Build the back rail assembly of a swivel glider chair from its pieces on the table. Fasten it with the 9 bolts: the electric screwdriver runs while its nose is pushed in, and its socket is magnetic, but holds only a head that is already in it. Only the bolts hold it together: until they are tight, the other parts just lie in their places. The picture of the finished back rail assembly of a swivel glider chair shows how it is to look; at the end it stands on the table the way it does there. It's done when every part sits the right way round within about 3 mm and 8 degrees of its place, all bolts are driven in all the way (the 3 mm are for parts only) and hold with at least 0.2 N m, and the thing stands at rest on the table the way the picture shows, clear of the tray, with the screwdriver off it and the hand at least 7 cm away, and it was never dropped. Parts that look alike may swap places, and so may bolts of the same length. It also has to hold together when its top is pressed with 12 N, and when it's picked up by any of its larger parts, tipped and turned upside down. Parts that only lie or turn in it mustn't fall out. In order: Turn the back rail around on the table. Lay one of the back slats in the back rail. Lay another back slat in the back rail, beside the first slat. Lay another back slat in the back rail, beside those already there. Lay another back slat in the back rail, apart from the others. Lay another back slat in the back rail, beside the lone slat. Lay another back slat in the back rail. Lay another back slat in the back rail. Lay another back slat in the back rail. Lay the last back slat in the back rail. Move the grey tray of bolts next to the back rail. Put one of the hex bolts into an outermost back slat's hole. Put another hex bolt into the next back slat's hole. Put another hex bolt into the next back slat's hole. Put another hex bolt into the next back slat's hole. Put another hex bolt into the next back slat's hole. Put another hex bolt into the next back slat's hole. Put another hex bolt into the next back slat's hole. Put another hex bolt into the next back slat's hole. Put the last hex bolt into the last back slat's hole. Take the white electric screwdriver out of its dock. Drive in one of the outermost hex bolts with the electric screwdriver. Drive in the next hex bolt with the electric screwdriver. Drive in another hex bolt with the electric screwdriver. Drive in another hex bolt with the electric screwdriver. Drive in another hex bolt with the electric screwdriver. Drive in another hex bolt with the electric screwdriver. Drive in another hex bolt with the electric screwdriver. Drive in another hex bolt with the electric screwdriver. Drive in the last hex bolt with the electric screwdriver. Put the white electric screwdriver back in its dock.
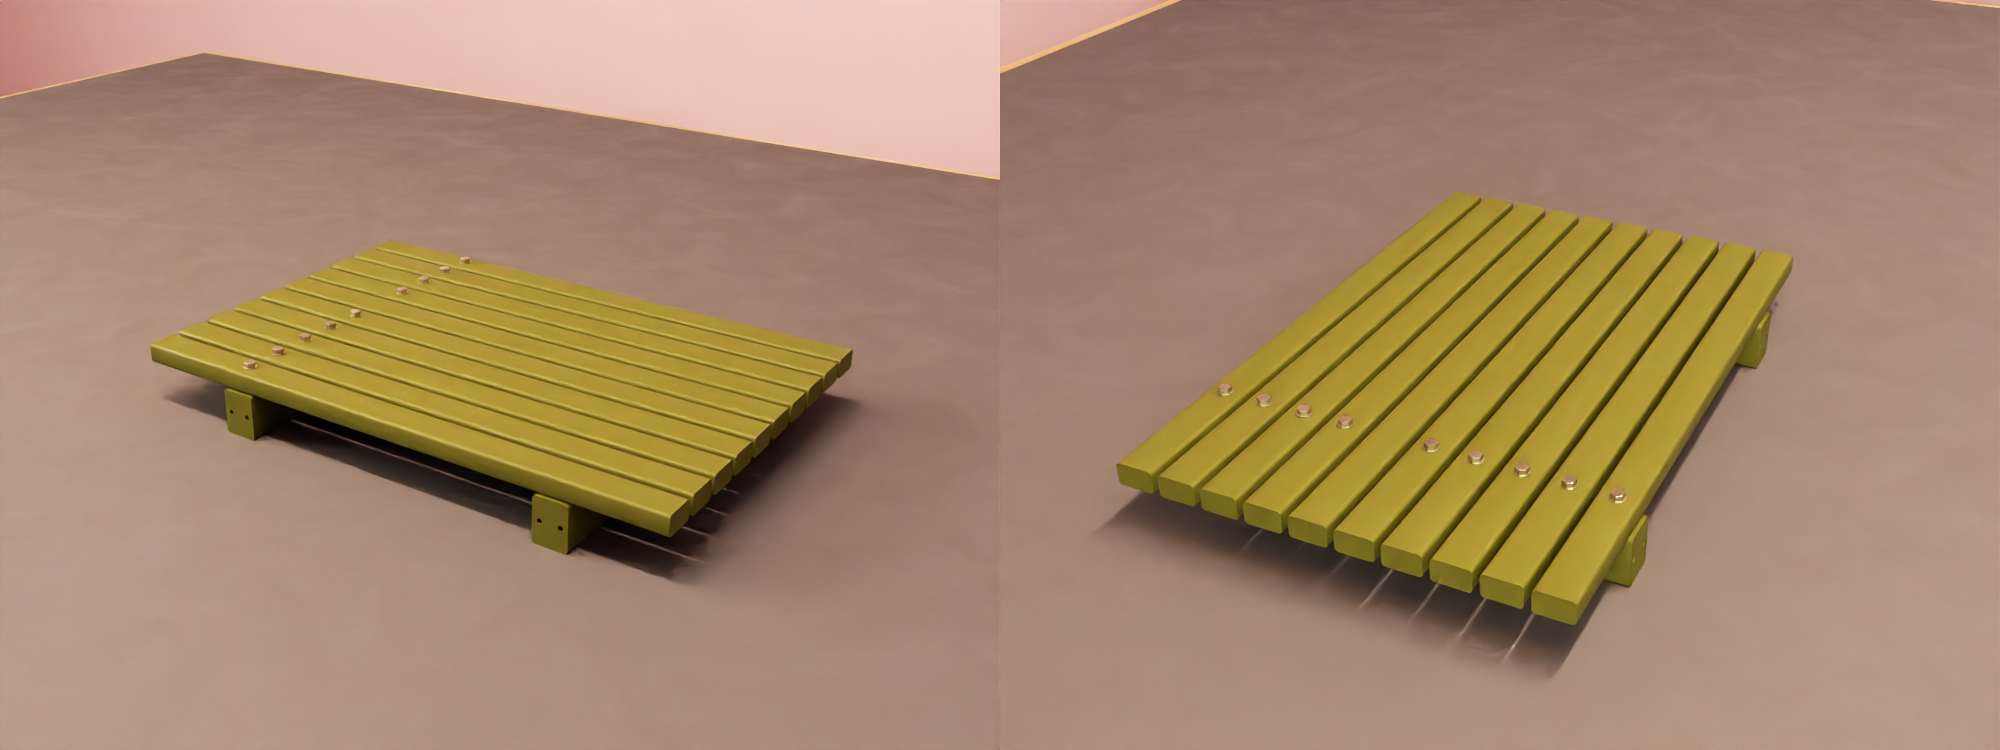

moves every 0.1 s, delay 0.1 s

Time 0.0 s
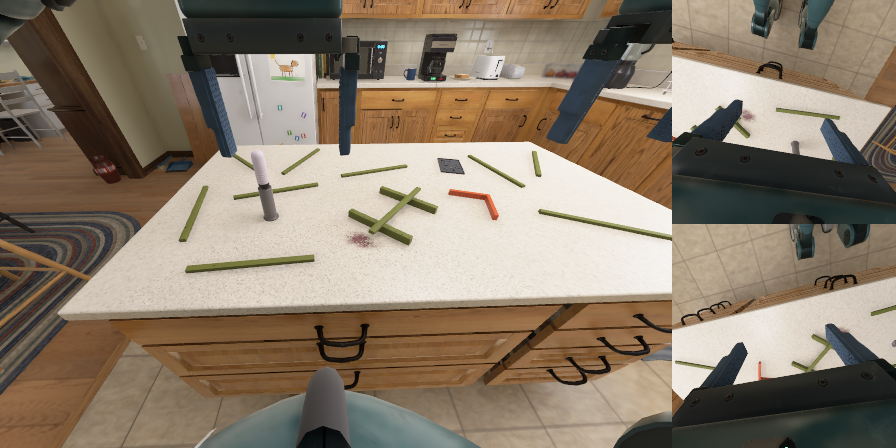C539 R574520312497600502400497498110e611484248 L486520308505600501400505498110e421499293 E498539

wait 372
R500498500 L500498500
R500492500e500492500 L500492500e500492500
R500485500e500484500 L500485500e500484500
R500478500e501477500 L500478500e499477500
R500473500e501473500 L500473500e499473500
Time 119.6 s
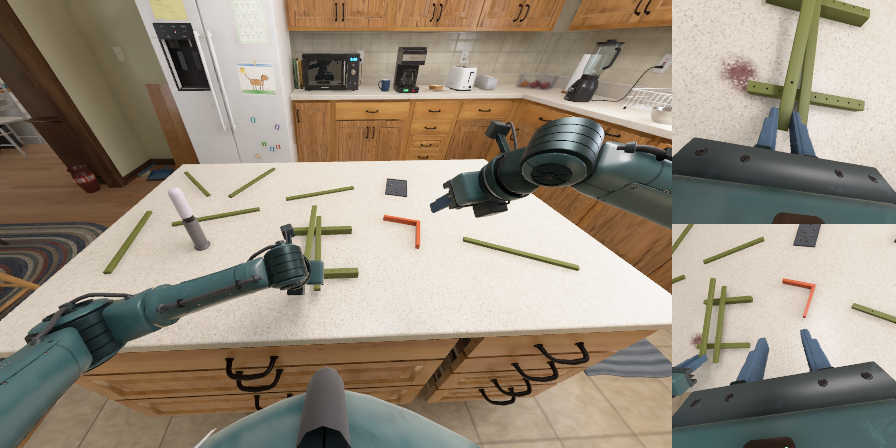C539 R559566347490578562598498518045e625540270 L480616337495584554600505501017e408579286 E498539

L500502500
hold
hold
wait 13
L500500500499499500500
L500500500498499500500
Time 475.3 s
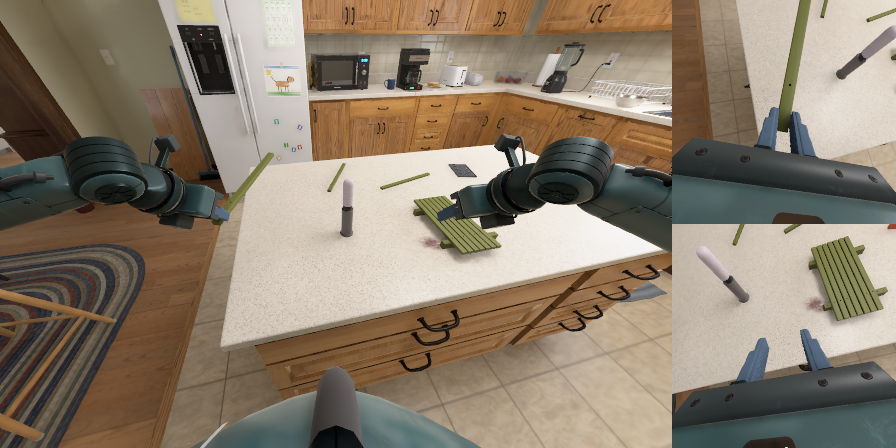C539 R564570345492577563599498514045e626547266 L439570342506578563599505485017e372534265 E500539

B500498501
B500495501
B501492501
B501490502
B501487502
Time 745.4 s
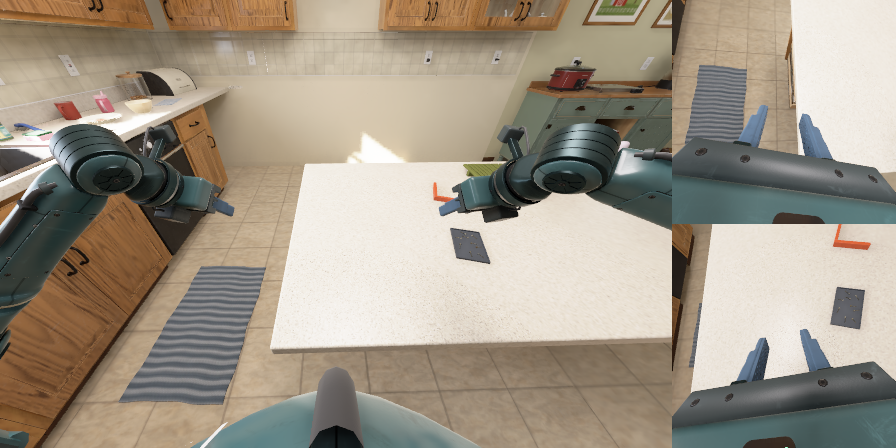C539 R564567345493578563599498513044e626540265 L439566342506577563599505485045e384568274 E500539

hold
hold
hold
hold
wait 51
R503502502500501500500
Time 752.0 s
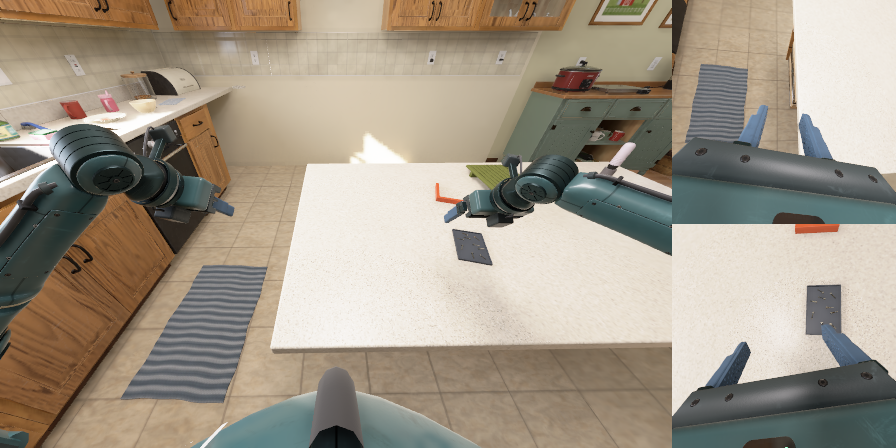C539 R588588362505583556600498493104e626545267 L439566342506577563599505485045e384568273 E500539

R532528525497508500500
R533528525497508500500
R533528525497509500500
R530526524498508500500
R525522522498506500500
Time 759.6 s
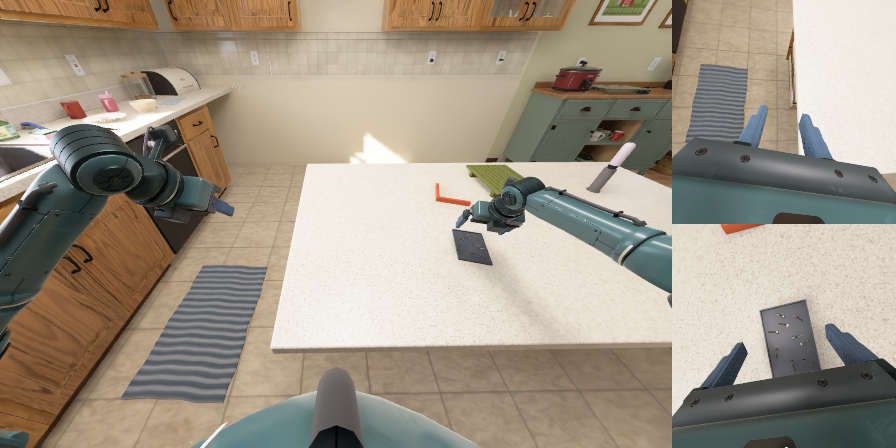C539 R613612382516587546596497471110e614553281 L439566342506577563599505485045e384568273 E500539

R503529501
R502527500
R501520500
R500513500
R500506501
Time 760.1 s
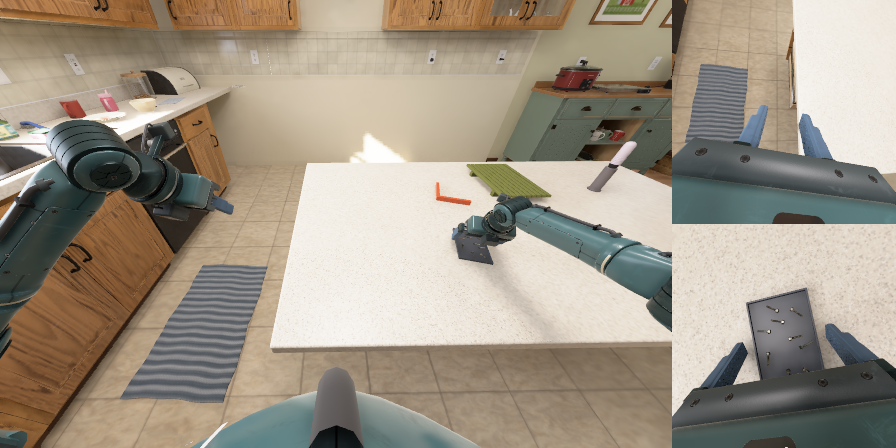C539 R614624382516587546596497471110e612557283 L439565342506577563599505485045e384568274 E500539

hold
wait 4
R500501500
R500503500
R500504500501499500500
R500504500
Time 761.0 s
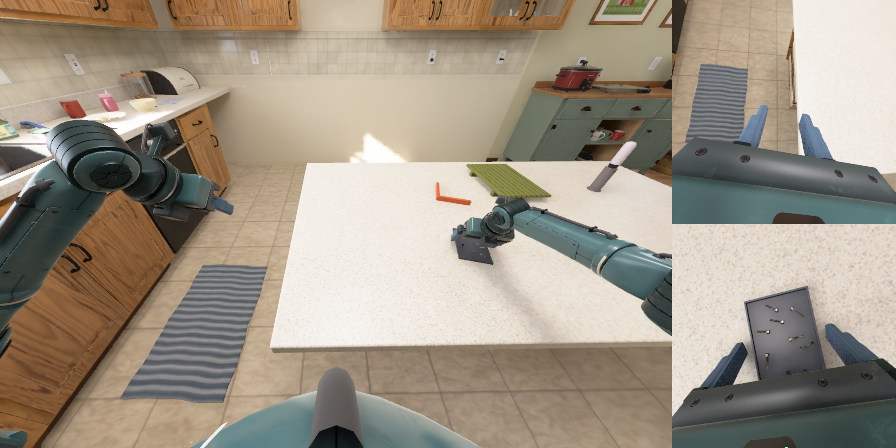C539 R614626382516587546596497471110e611558283 L439565342506577563599505485045e384568274 E500539

R500504501
R500504501
R500503500
R500500500
hold
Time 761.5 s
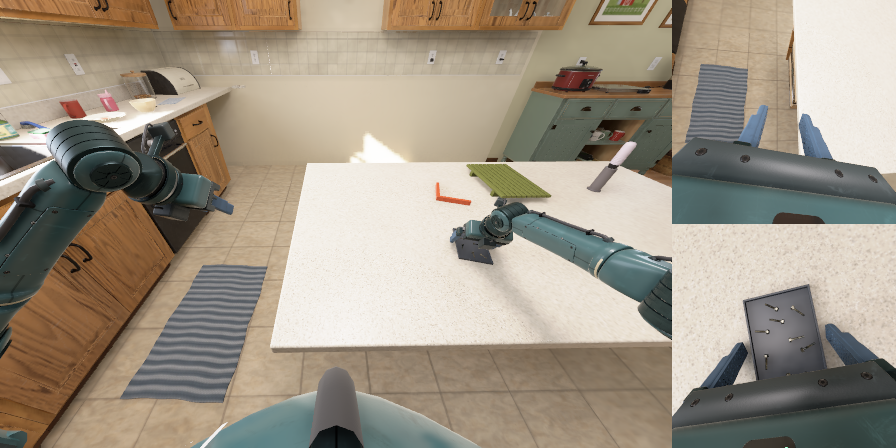C539 R614627382516587547596498472110e611559283 L439565342506577563599505485045e384568274 E500539

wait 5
R500500500500500500460
R500500500500500500460
R500500500500500500460
R500500500500500500460
R500500500500500500490
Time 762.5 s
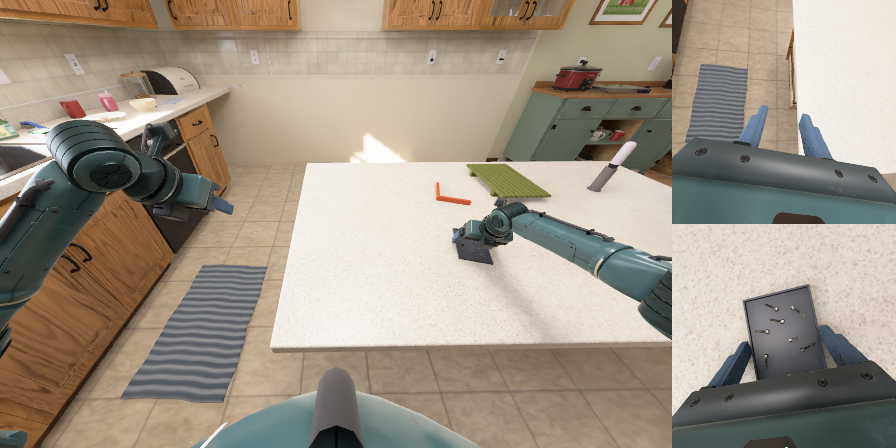C539 R614627382516587547596498472096e611559283 L439565342506577563599505485045e384568274 E500539

R500500500500500500490
R500500500500500500490
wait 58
R500499500
R500497500
R500494500
R500490501
R500482501
R499476501
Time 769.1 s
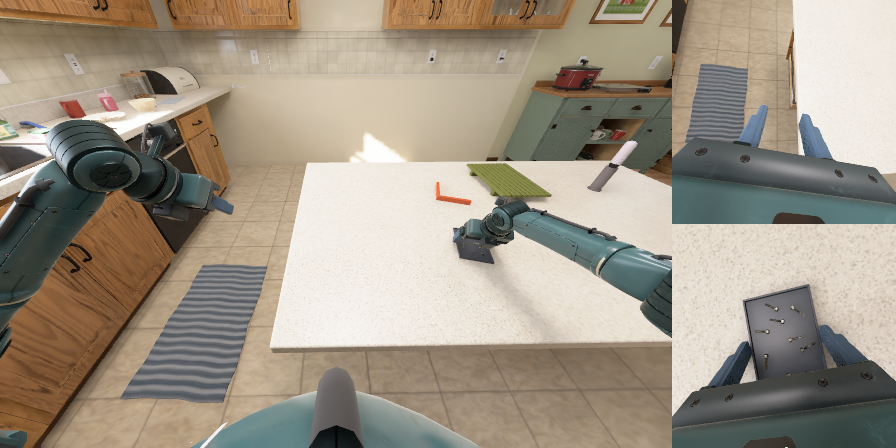C539 R614626382516587546596497472096e611559283 L439565342506577563599505485045e384568274 E500539

R499469499
R498467498
R496464497
R492465494500499500500
R488465491500498500500
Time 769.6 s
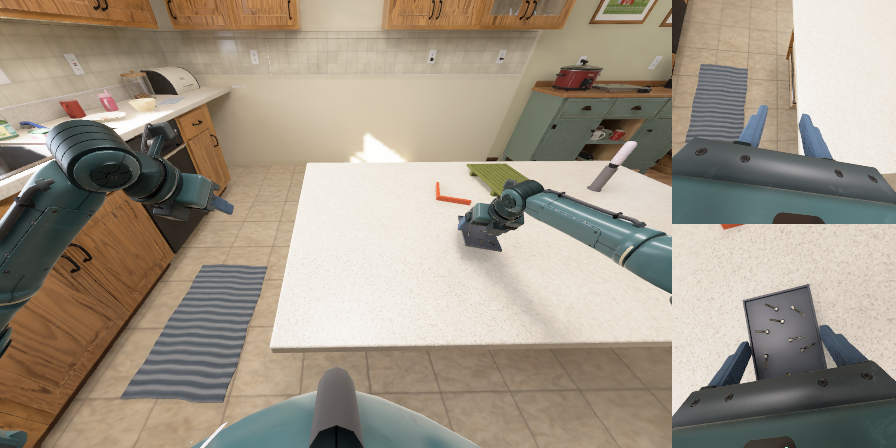C539 R613611381516587546596498472096e614553281 L439565342506577563599505485045e384568274 E500539

R485467488501497500500
R481470484501497500500
R477473480500497500500
R474475478500496500500
R472476478501496500500
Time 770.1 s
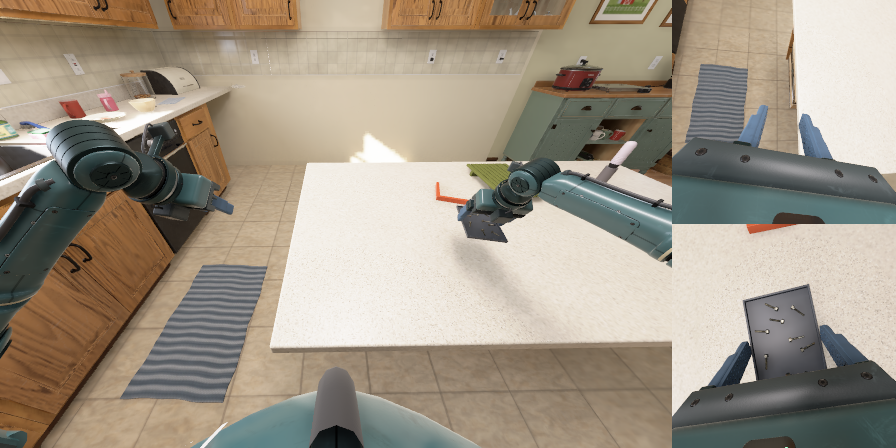C539 R603596373514587547597497477096e620548276 L439565342506577563599505485045e384568274 E500539

R472475479501496500500
R471475479500496500500e505490494
R471475479500496500500
R470476478500495500500
R471475477500495500500
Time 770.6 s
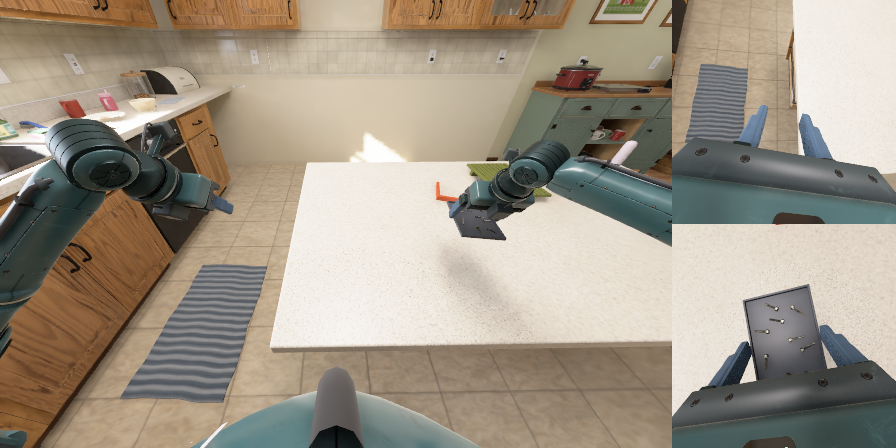C539 R588584362510587548599497484096e623543272 L439565342506577563599505485045e384568274 E500539

R471474477500496500500
R470475477500496500500
R469476477501496500500
R472478478501496501500
R476480481500496501500
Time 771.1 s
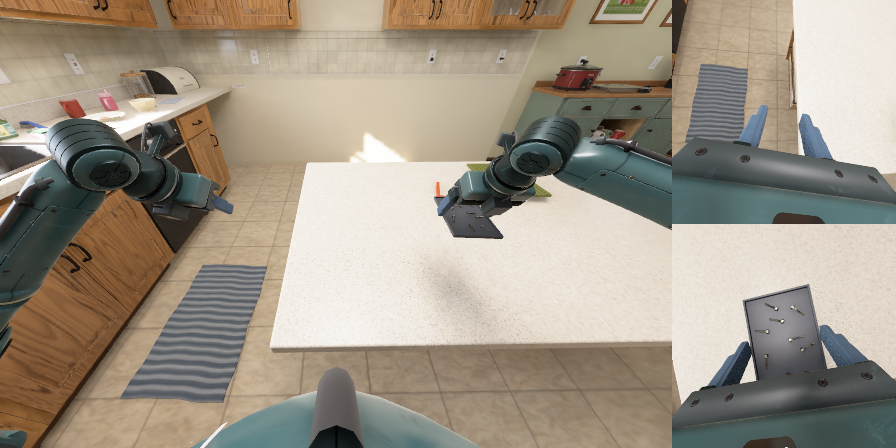C539 R573573350507587549600497492096e623540272 L439565342506577563599505485045e384568274 E500539

R481484484500497500500
R484487487500498500500
R489489491
R493492494500499500500
R496495497
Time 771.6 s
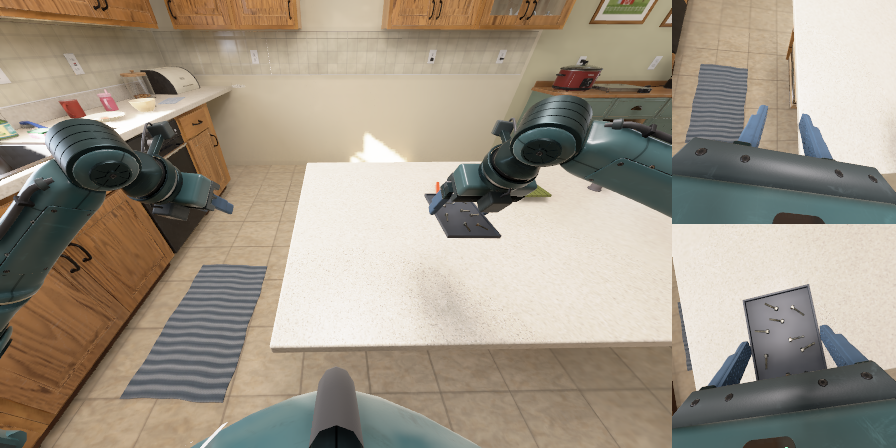C539 R565566343505587548600497496096e622538274 L439565342506577563599505485045e384568274 E500539

hold
R500497499
R500497499501500500500
hold
hold
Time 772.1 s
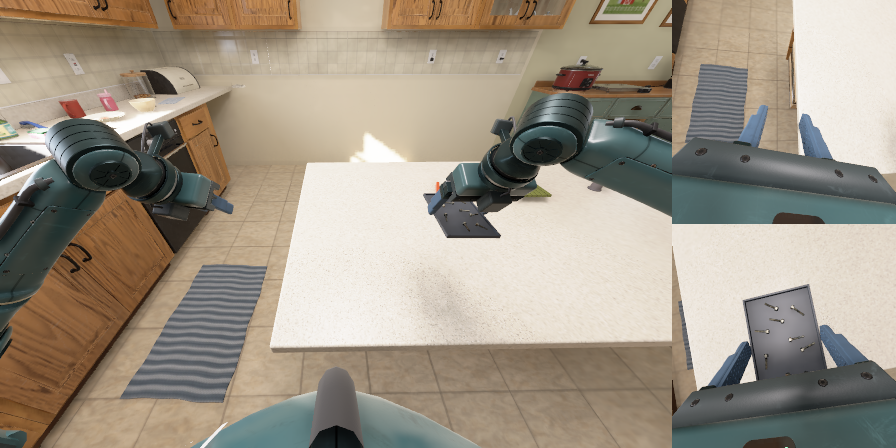C539 R564566343504587549600497496096e621537274 L439565342506577563599505485045e384568274 E500539

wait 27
B499502498
B499504495
B498505491
B498507489
B497509486
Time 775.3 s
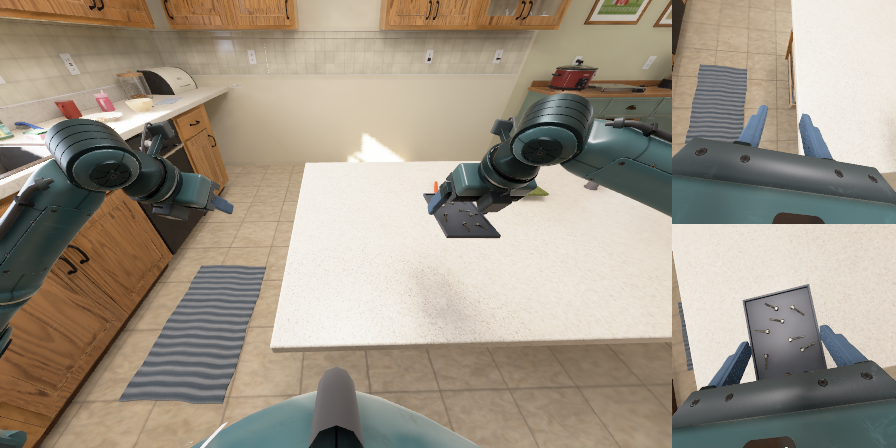C539 R564566343504587549600497496096e622537274 L439565342506577563599505485045e384568274 E500539

B496511484
B495512481
B495514478
B495516475
B494518473
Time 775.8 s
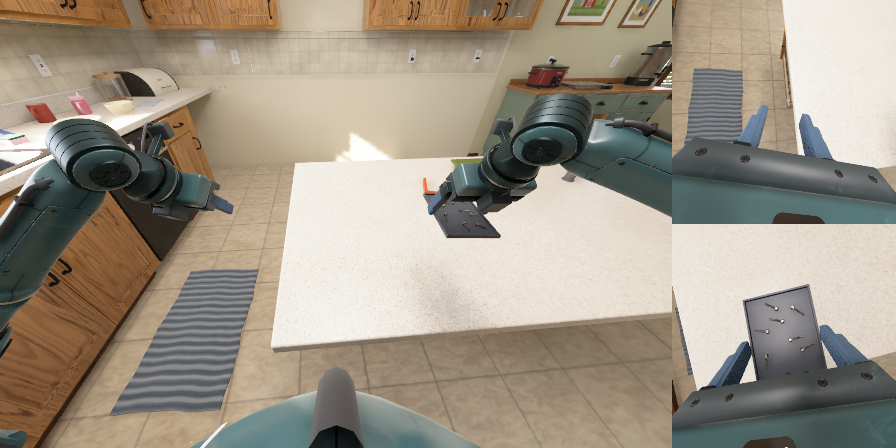C539 R564566343504587549600497496096e621537274 L439565342506577563599505485045e384568274 E500539

B494520471
B493521468
B493523465
B492524463
B492526462
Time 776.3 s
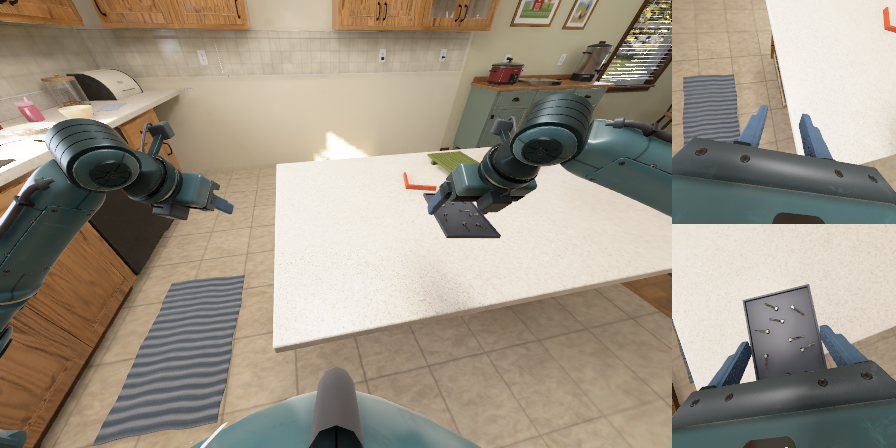C539 R564566343504587549600497496096e621537274 L439565342506577563599505485045e384568274 E500539

B491527460
B491528457
B491530454
B490531453
B490532451
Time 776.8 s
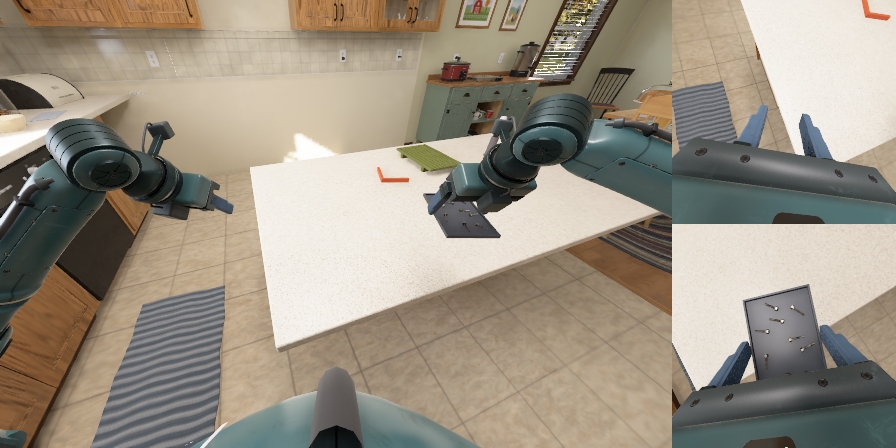C539 R564566343504587549600497496096e621537274 L439565342506577563599505485045e384568274 E500539

B490534450
B489535447
B489536446
B489537445
B489538443
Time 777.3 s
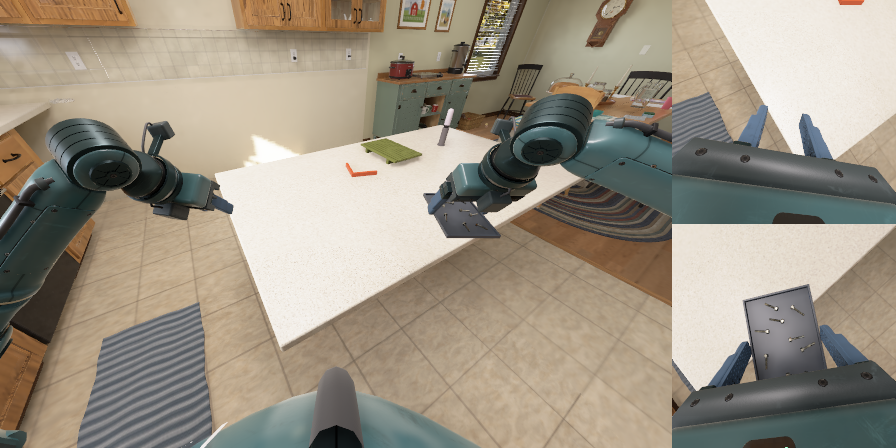C539 R564566343504587549600497496096e622537274 L439565342506577563599505485045e384568274 E500539

B488538442
B488539441
B488540440
B488541439
B488541439
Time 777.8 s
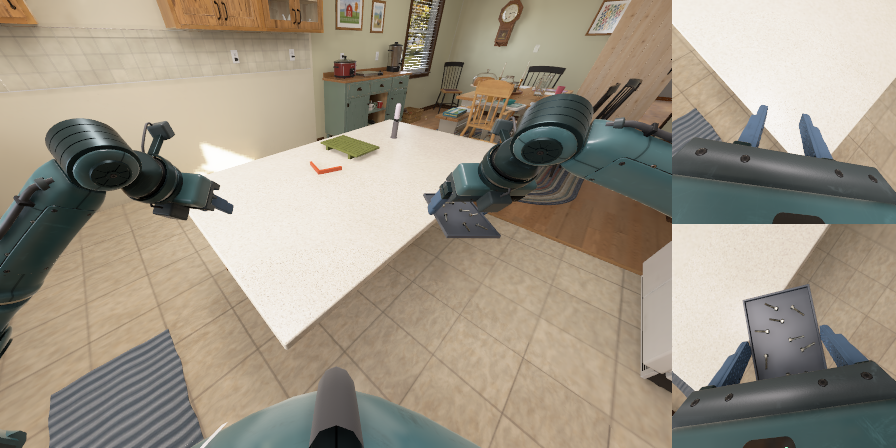C539 R564566343504587549600497496096e621537274 L439565342506577563599505485045e384568274 E500539

B488541438
B488542437
B487542437
B487542437
B488542437
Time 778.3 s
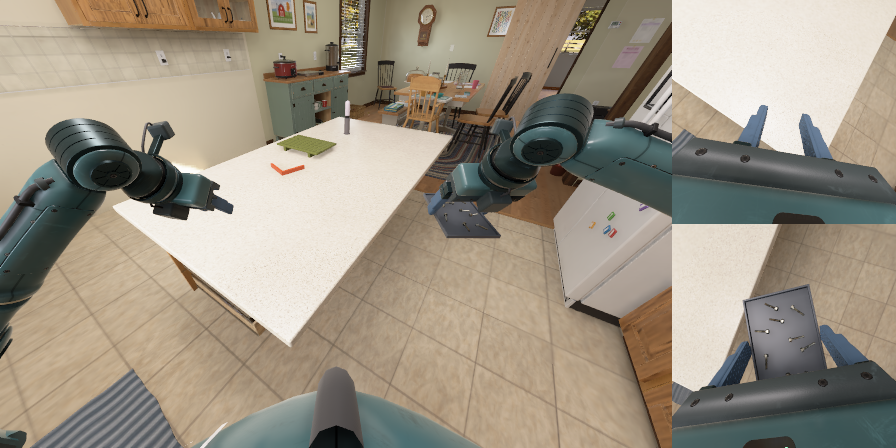C539 R564566343504587549600497496096e621537274 L439565342506577563599505485045e384568274 E500539

B488542436
B488542436
B487542436
B487542438
B488541438
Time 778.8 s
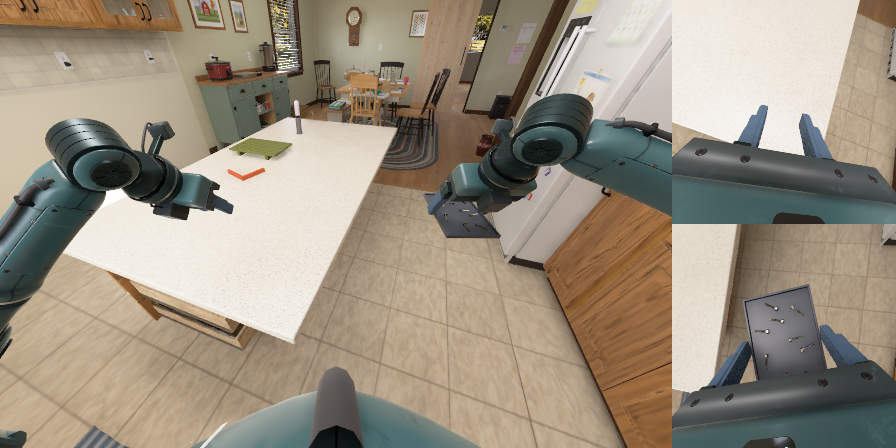C539 R564566343504587549600497496096e621537274 L439565342506577563599505485045e384568274 E500539

B488541438
B488541439
B488540440
B488540440
B488538442
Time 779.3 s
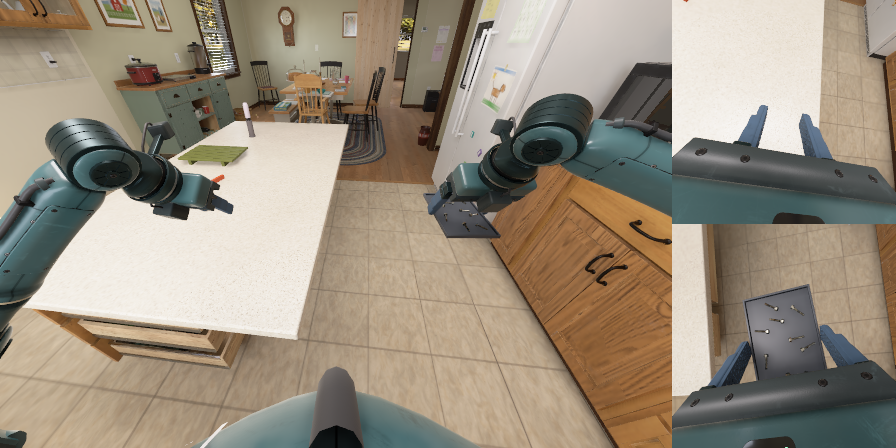C539 R564566343504587549600497496096e621537274 L439565342506577563599505485045e384568274 E500539

B488538443
B489537444
B489536445
B490535448
B490534449
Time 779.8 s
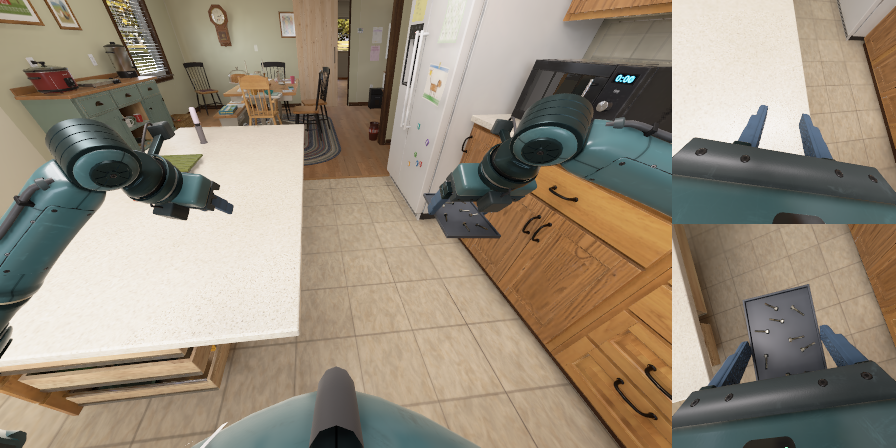C539 R564566343504587549600497496096e622537274 L439565342506577563599505485045e384568274 E500539

B490533450
B490531452
B490530454
B491529457
B491528459
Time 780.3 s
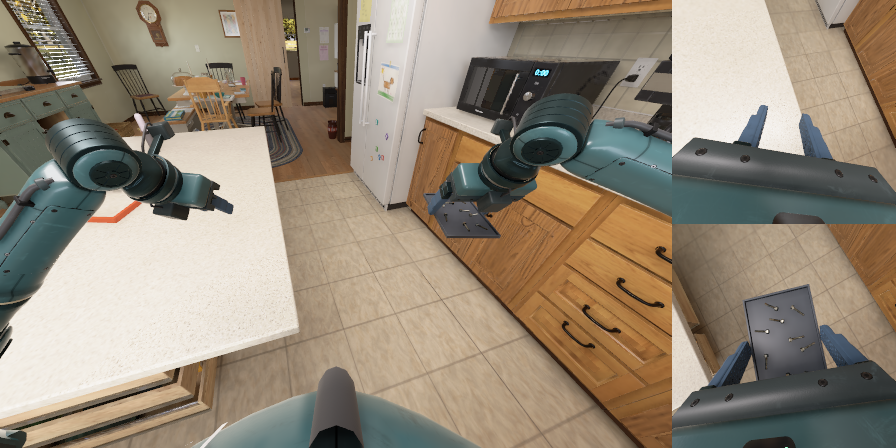C539 R564566343504587549600497496096e621537274 L439565342506577563599505485045e384568274 E500539

B491526460
B492524463
B493523465
B493522468
B493520470
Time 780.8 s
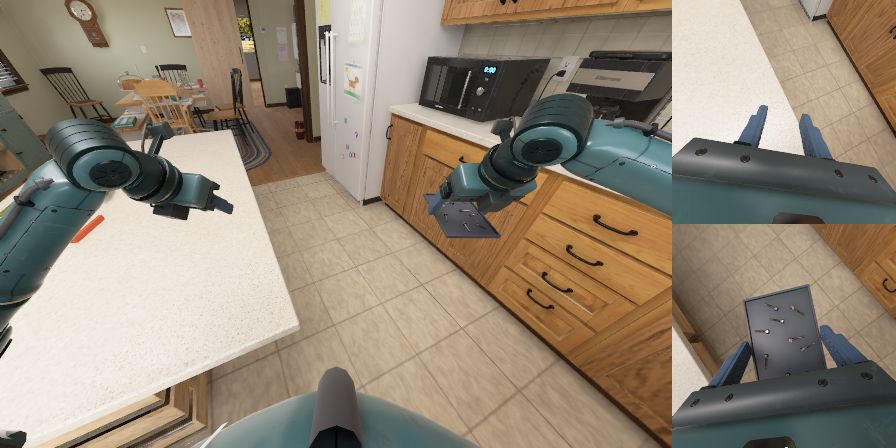C539 R564566343504587549600497496096e621537274 L439565342506577563599505485045e384568274 E500539

B494518472
B495516475
B495515478
B495513480
B496511483
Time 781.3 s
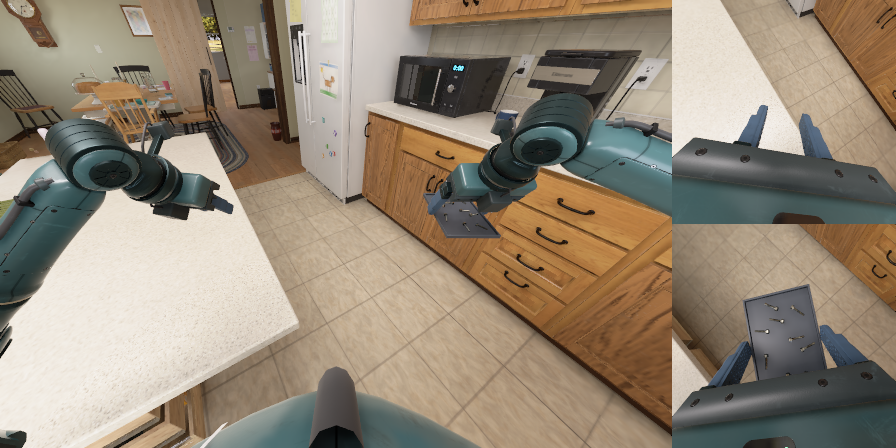C539 R564566343504587549600497496096e621537274 L439565342506577563599505485045e384568274 E500539

B497509486
B498508488
B498506491
B498504494
hold
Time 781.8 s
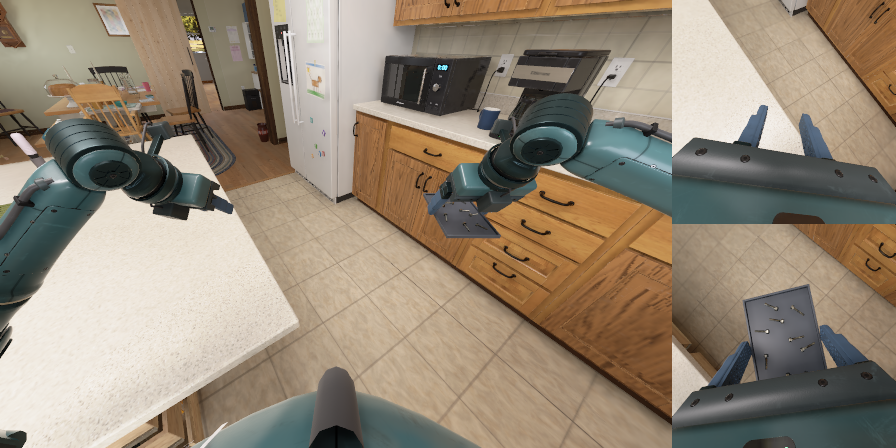C539 R564566343504587549600497496096e622537274 L439565342506577563599505485045e384568274 E500539

B500501499
B499502499
B497503498
B494505498
B492507498
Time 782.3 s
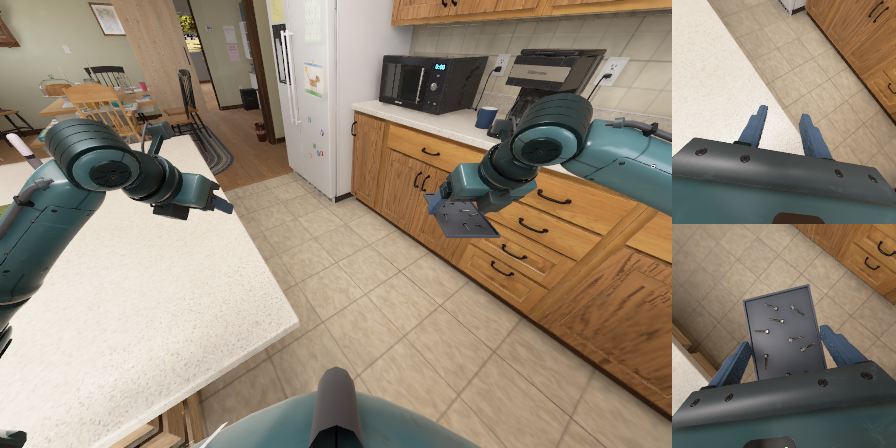C539 R564566343504587549600497496096e621537274 L439565342506577563599505485045e384568274 E500539

B491509497
B490511496
B488513495
B485514494
B484516494
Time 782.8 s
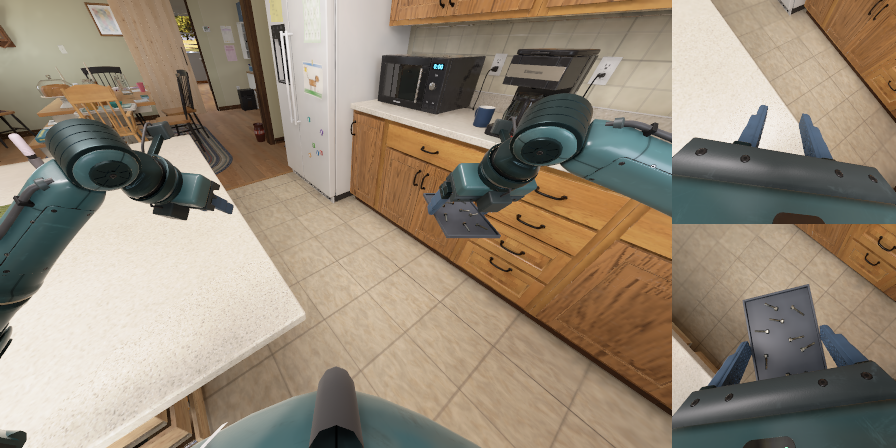C539 R564566343504587549600497496096e621537274 L439565342506577563599505485045e384568274 E500539

B482517493
B481519493
B479521492
B478522491
B476524491
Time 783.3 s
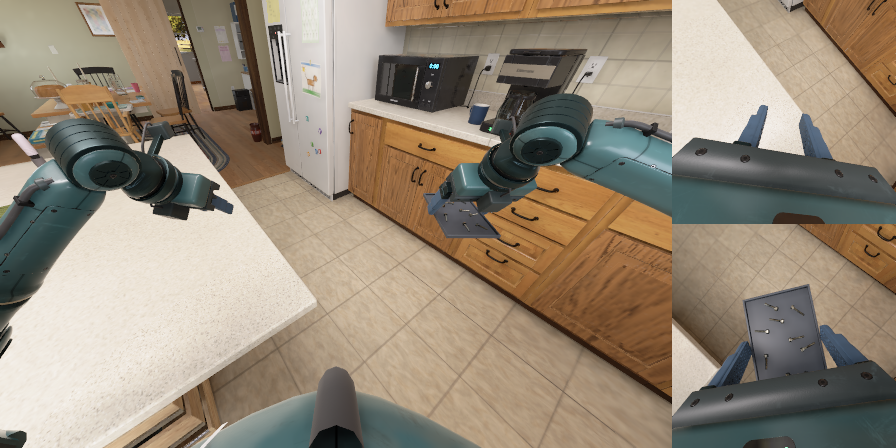C539 R564566343504587549600497496096e621537274 L439565342506577563599505485045e384568274 E500539

B475525490
B473527490
B472528489
B470530489
B469531488
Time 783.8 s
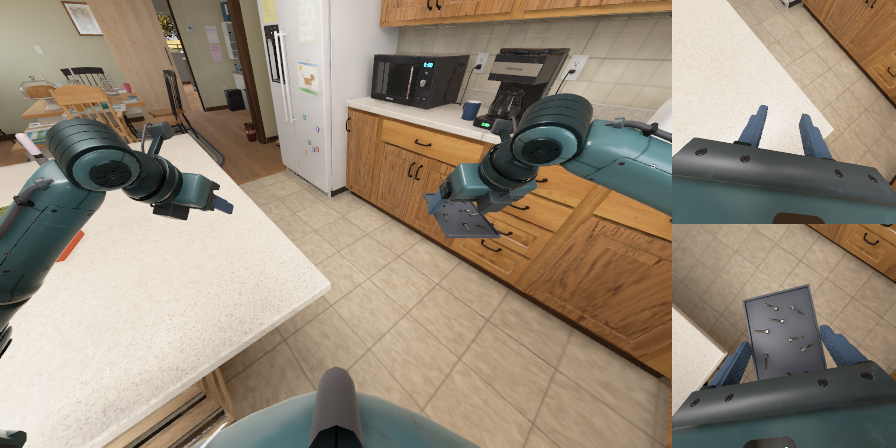C539 R564566343504587549600497496096e621537274 L439565342506577563599505485045e384568274 E500539

B468532488
B467533487
B466534487
B465535487
B464536486
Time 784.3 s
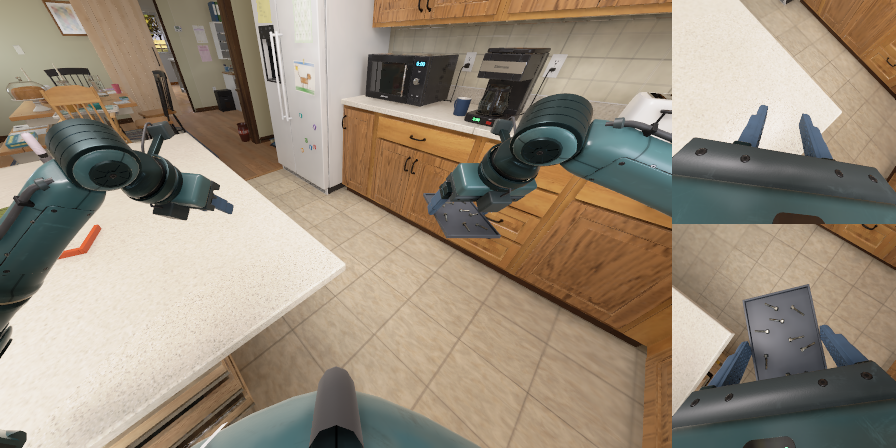C539 R564566343504587549600497496096e621537274 L439565342506577563599505485045e384568274 E500539

B463537485
B463538485
B461539486
B461540485
B460540485
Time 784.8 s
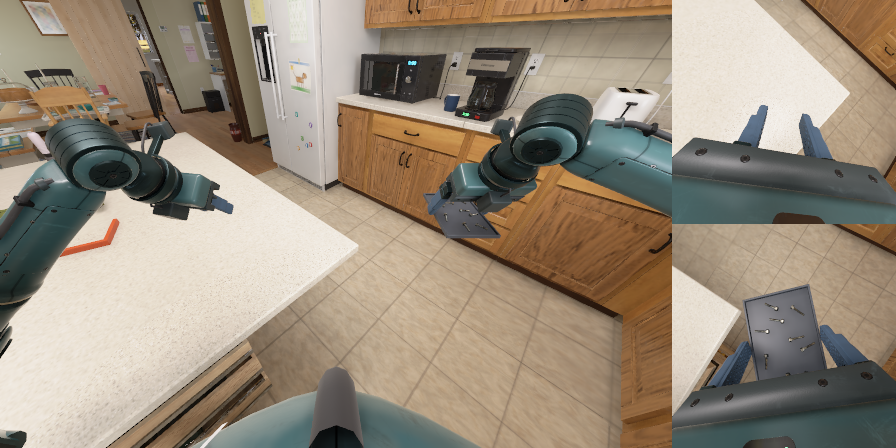C539 R564566343504587549600497496096e621537274 L439565342506577563599505485045e384568274 E500539

B460541484
B459541484
B459541484
B459541485
B459542484
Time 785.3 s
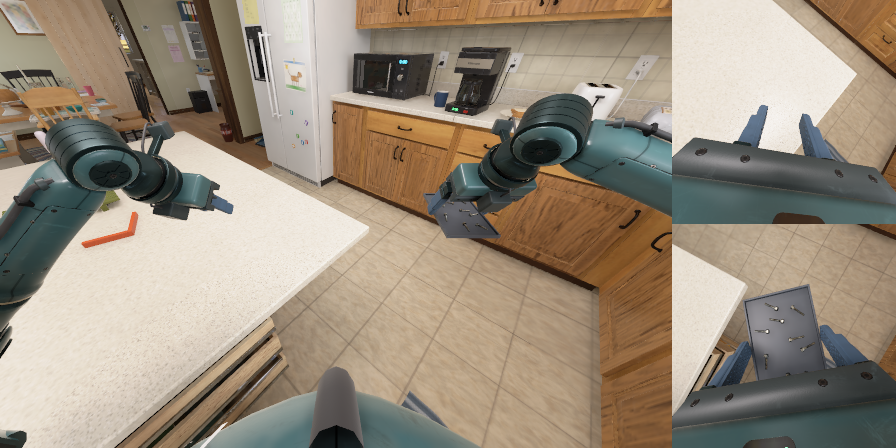C539 R564566343504587549600497496096e622537274 L439565342506577563599505485045e384568274 E500539

B458542484
B458542484
B458542484
B458542484
B458542484
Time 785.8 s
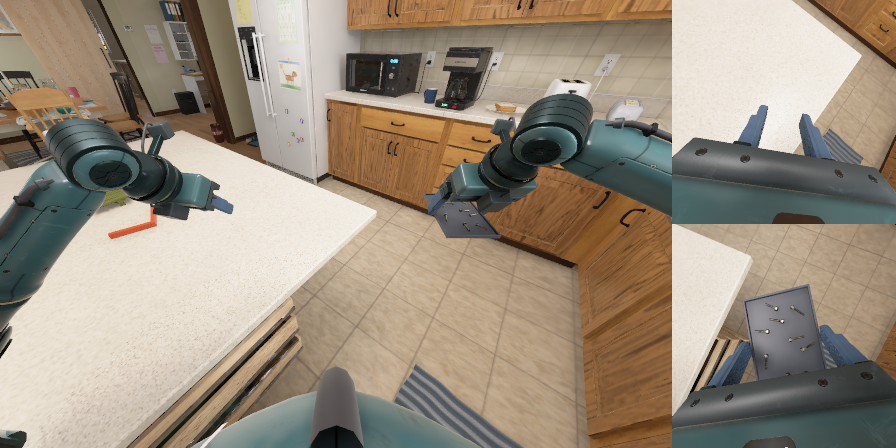C539 R564566343504587549600497496096e621537275 L439565342506577563599505485045e384568274 E500539

B459542484
B460541484
B459541484
R500497499 B460541485
B460540485
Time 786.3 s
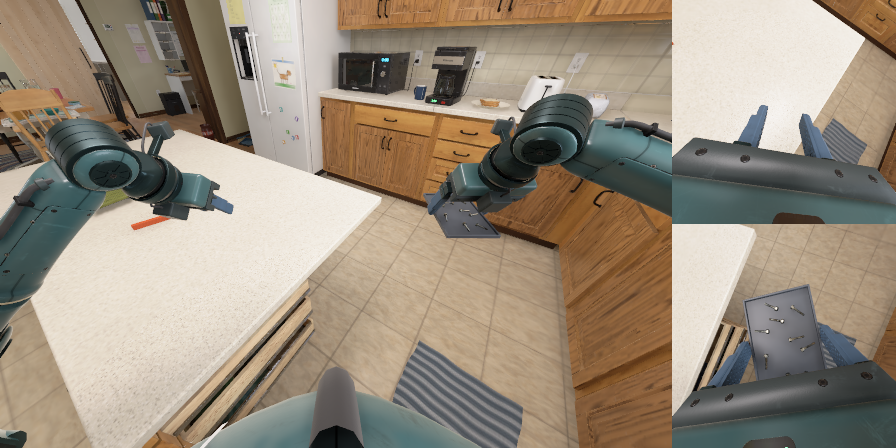C539 R564566343504587549600497496096e621537274 L439565342506577563599505485045e384568274 E500539

B461539485
B462538485
B463537486
B464537486
B464536486
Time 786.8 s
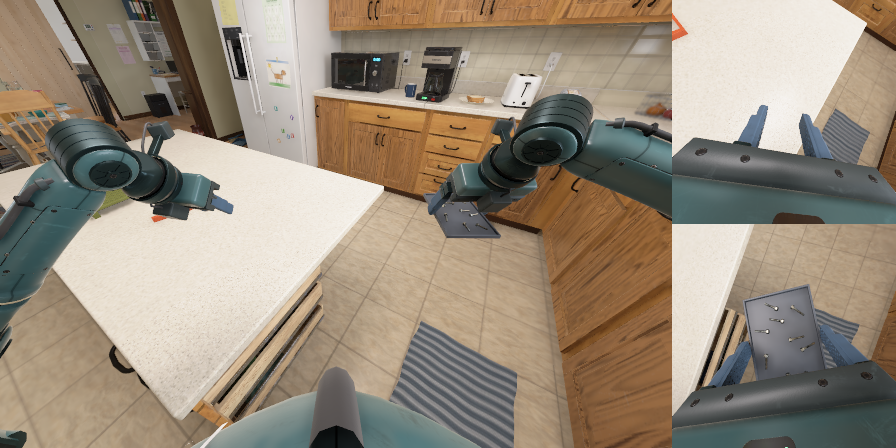C539 R564566343504587549600497496096e622537274 L439565342506577563599505485045e384568274 E500539

B465535486
B466533487
B468533488
B469532488
B470530489
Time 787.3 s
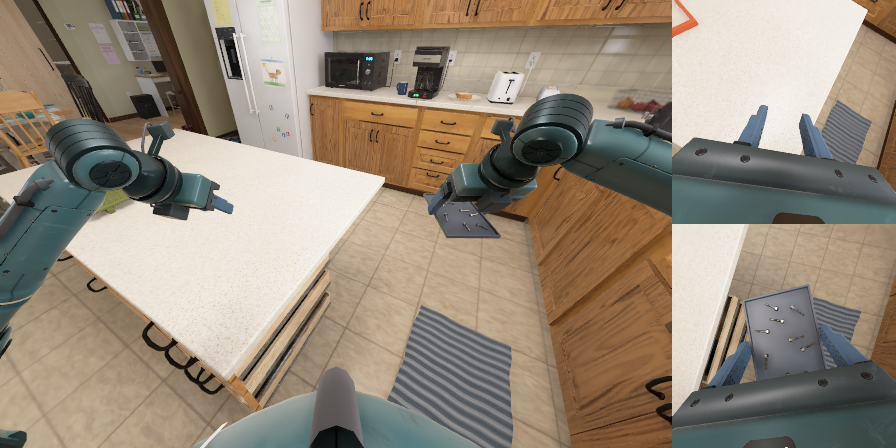C539 R564566343504587549600497496096e621537274 L439565342506577563599505485045e384568274 E500539

B471528489
B472527489
B474526490
B476525491
B477523491
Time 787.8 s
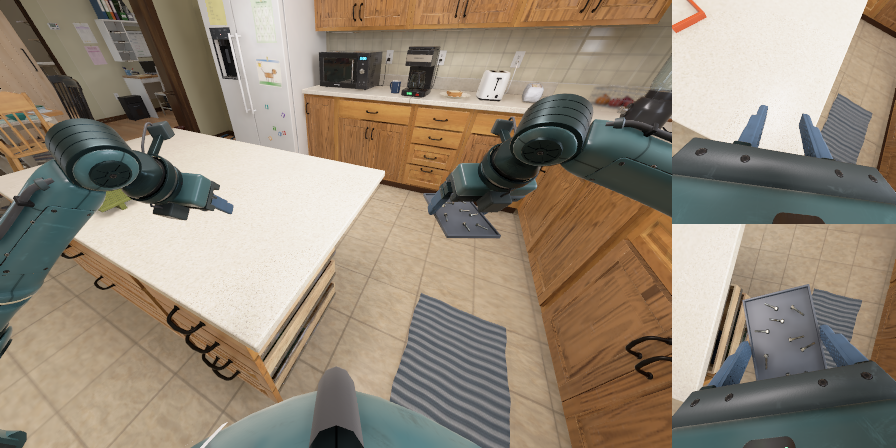C539 R564566343504587549600497496096e622537274 L439565342506577563599505485045e384568274 E500539

B479521492
B480520493
B482518493
B483516493
B485515494
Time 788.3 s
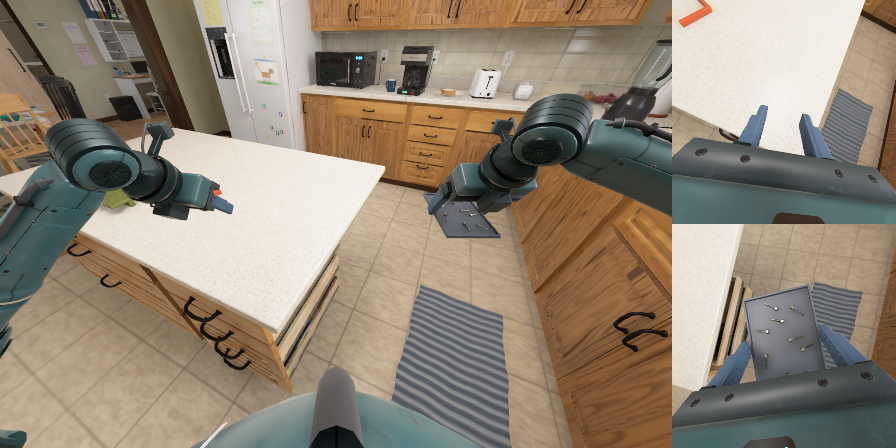C539 R564566343504587549600497496096e622537274 L439565342506577563599505485045e384568274 E500539

B487513495
B489511496
B490510496
B492508497
B494506498
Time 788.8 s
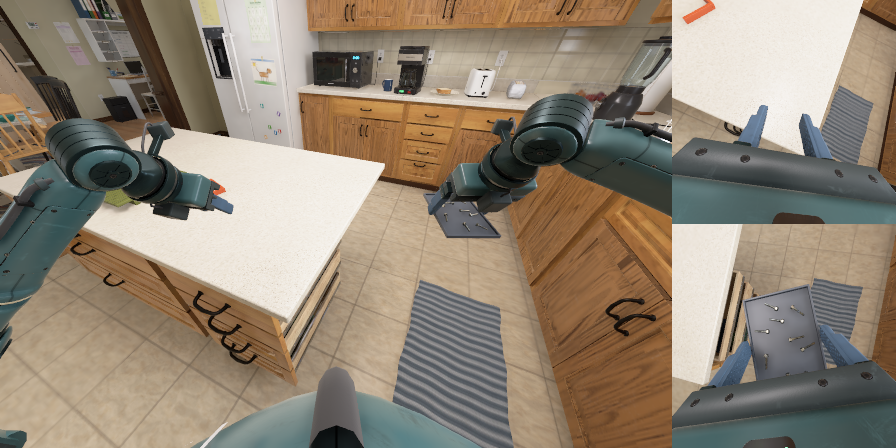C539 R564566343504587549600497496096e621537274 L439565342506577563599505485045e384568274 E500539

B496504499
B497502499
hold
hold
hold
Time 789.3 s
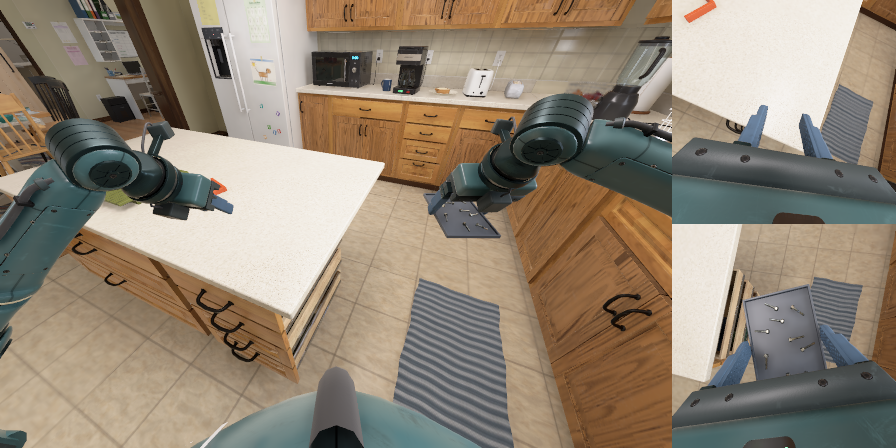C539 R564566343504587549600497496096e622537274 L439565342506577563599505485045e384568274 E500539

hold
hold
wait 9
B500501500
B501503500
B501504499
